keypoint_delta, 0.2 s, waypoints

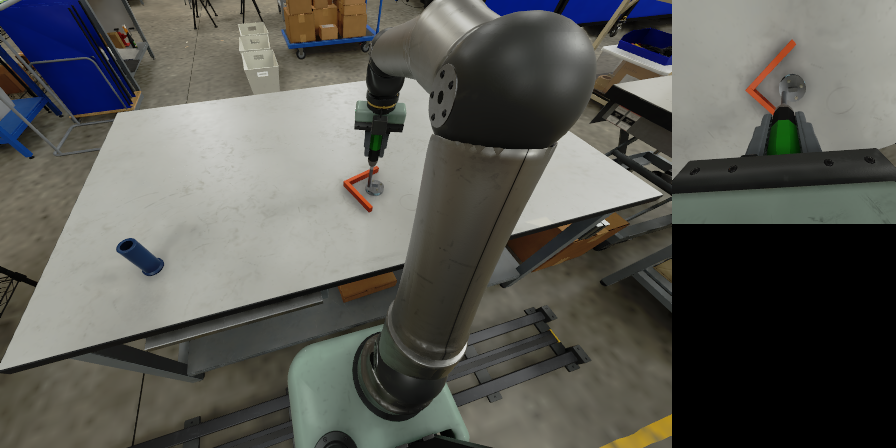R 100 403 542, 0 100 1, 99 0 -11, 27. Base. Camera 550, 0 80 60, 100 0 0

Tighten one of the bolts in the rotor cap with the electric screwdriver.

R480499502528500497474500503
